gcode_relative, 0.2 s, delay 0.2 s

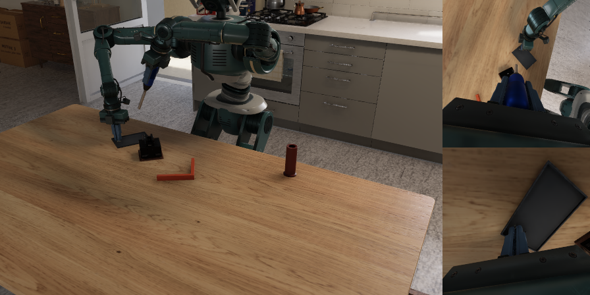R 409 -266 776, -2 5 -100, -32 94 5, 3. L 426 -35 1080, 0 -47 -88, -99 -15 8, 35. Base. Camera 1499 1044 1551, -73 -52 -45, -58 82 0

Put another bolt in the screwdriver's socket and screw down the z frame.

T1 G91 G1 X-0.3 Y-0.2 Z0.8 A-0.1 B0.1 C0.0 S0.0
T2 G91 G1 X0.0 Y0.0 Z0.0 A0.0 B0.0 C0.0 S0.0
